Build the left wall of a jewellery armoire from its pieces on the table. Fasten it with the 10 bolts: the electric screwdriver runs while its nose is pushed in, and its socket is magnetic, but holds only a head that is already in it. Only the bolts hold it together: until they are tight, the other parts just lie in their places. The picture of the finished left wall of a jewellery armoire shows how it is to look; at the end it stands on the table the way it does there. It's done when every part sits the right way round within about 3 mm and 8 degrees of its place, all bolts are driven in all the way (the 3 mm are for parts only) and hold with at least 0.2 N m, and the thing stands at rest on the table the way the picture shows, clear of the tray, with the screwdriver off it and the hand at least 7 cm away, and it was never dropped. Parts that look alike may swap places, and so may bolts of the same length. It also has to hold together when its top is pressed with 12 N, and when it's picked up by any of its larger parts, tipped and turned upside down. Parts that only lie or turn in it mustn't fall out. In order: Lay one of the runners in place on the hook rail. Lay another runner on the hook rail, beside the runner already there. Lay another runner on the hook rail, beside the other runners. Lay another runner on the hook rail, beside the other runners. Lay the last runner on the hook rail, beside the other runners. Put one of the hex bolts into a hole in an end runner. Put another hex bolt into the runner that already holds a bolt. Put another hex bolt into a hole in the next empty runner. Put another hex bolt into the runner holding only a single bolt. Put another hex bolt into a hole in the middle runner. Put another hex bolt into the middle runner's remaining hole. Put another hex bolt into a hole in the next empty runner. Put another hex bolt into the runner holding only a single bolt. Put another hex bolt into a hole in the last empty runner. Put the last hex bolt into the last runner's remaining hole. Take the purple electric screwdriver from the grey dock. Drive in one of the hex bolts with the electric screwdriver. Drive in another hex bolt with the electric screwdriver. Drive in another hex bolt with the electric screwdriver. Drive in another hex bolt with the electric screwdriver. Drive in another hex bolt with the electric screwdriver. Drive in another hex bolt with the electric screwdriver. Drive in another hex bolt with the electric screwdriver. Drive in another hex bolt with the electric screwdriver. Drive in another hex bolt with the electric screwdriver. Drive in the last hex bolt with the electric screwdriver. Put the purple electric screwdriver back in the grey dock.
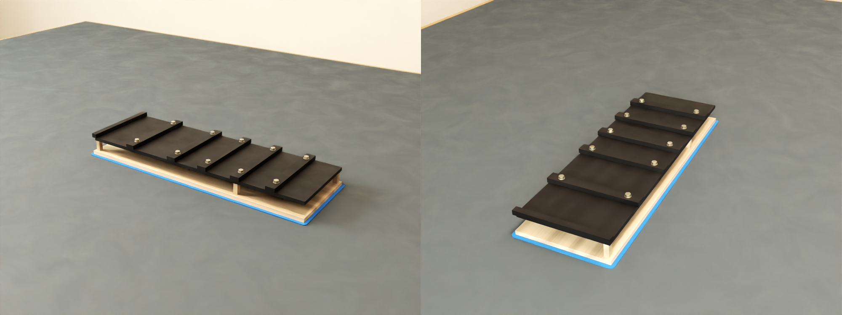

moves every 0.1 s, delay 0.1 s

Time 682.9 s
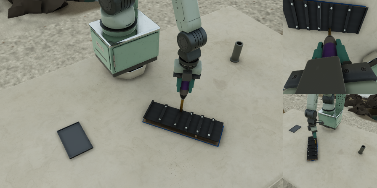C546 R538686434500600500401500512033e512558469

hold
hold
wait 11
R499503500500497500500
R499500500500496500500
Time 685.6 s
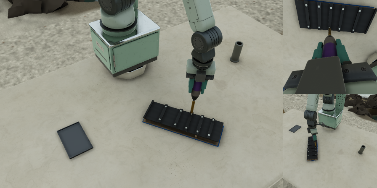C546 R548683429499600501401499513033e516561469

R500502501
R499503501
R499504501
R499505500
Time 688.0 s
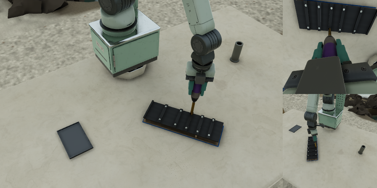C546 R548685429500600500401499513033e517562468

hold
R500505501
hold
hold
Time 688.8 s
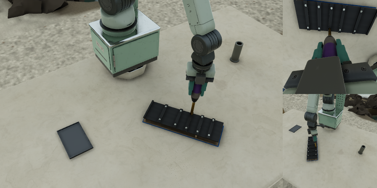C546 R549686429499600500401499513033e518562468

R499504501
hold
hold
hold
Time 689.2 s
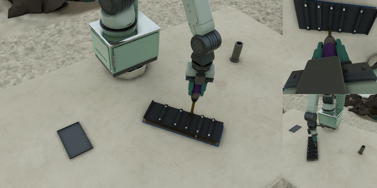C546 R548686429500600500401499513033e518562468

hold
hold
hold
hold
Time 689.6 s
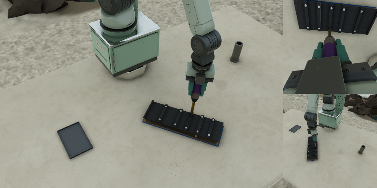C546 R548686429500600500401499513033e518562468

hold
hold
hold
R500503501500501500500
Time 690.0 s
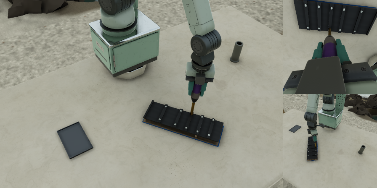C546 R548686429500600500401500513033e518562468

hold
R500503500500499500500
R499502500500497500500
R499496500500496500500
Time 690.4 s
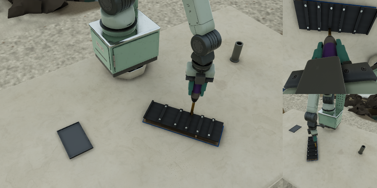C546 R549686429499600500401499513033e518562468

R499485501500496500500
R503480500e491491505
R511482496500500500500
R516491492500502500500
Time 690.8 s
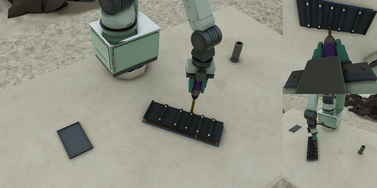C546 R549681429500600500400499508033e515560469

R519499491500503500500
R518504492500503500500
R516507493500503500500
R510508495
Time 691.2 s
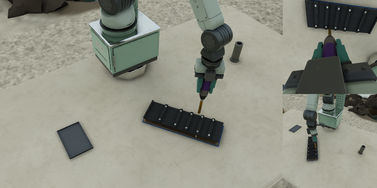C546 R557680426499600501401499512033e520564468

R505507497
R501505499
R500503500
R500502500
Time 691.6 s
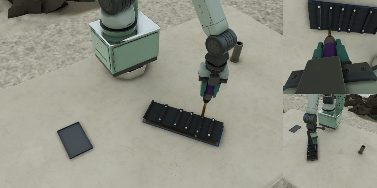C546 R559683424499600500401499513033e521566467

R500502501
R500503501
R500504501
R500503500
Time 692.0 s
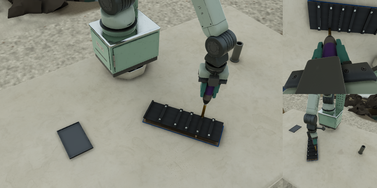C546 R559684425499600500401499513033e521566466

R499504500
R499504500
R499504500
R500504500
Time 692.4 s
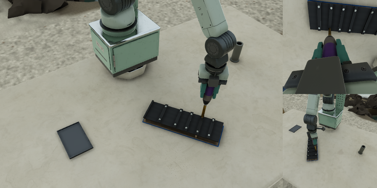C546 R559684425500600500401500513033e521566466

R500504500
R500504500
hold
hold
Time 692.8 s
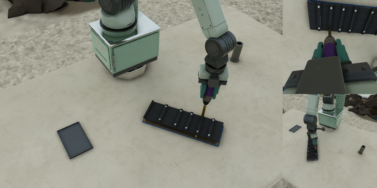C546 R559685424499600501401499513033e522567466

hold
hold
hold
R499504500
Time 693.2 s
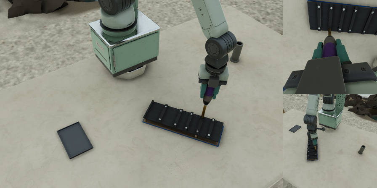C546 R559685424499600501401499513033e522567466

hold
hold
hold
hold
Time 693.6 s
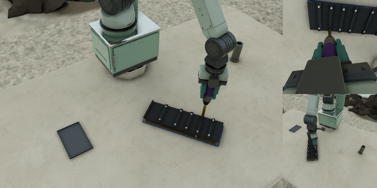C546 R559685424499600501401499513033e522567466

hold
R500504500
hold
hold
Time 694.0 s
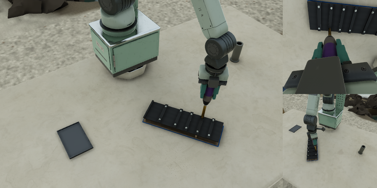C546 R559685424499600501401499513033e522567466

R500504501
hold
hold
R500504500
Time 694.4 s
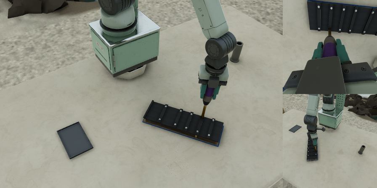C546 R559685425499600500401499513033e522567466

hold
R499504501
hold
hold
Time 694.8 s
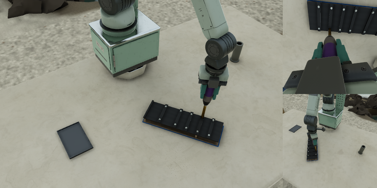C546 R559686425499600500401499513033e522567466

hold
hold
hold
hold
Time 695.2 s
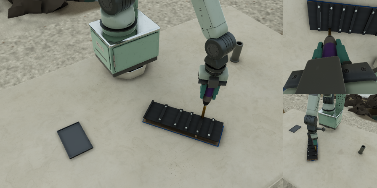C546 R559686425499600500401499513033e522567466

hold
hold
hold
hold
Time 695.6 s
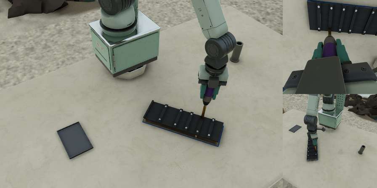C546 R559686425499600500401499513033e522567466

hold
hold
hold
hold
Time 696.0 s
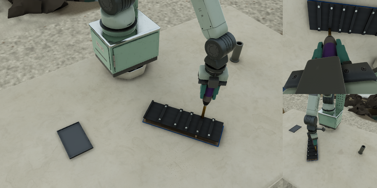C546 R559686425499600500401499513033e522567466

hold
R500503501500498500500
R500502501500496500500
R500493501500496500500
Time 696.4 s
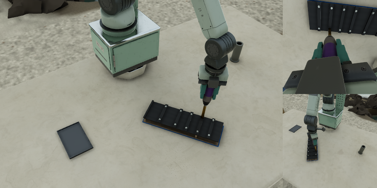C546 R559686425499600500401499511033e522567466

R501482501500497500500
R506480498501499500500
R513486494501501500500
R517495492500502500500
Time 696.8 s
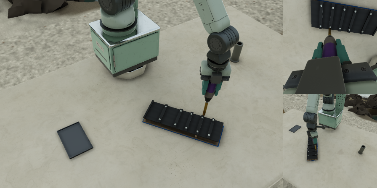C546 R561680424499600501400499508033e520565467

R518501492499503500500
R516506492500503500500
R513508494500503499500
R508508496
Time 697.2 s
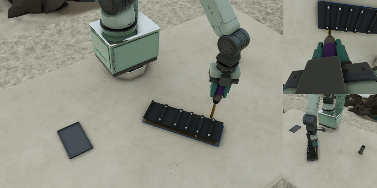C546 R568681421499600501401499512033e524569466

R504505498
R501504500
hold
R500502501
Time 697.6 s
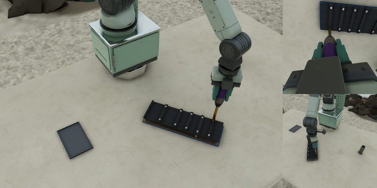C546 R569683420500600500401500513033e526571465

R501503501
R501504500
R501505500
R500505500
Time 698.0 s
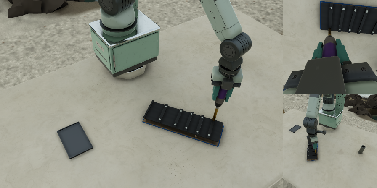C546 R569684420499600500401499513033e527572465

R499504500
R499505500
hold
hold
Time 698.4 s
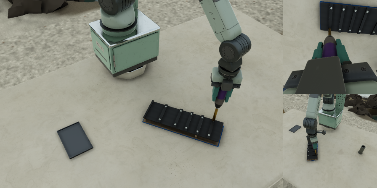C546 R569685420500600500401500513033e527572464

hold
hold
hold
hold
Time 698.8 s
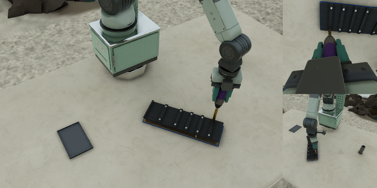C546 R569685420500600500401500513033e527572464

hold
hold
hold
R500504500
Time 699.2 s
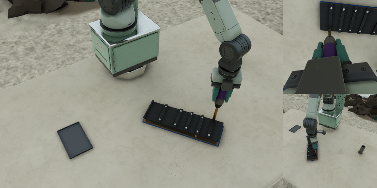C546 R569685420500600500401500513033e527572464

hold
R500504500
hold
hold
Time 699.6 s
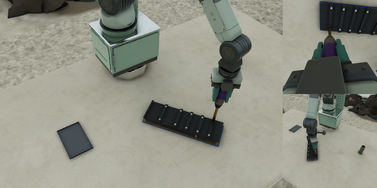C546 R569685420499600501401499513033e527572464

R500504500
hold
hold
R499504500
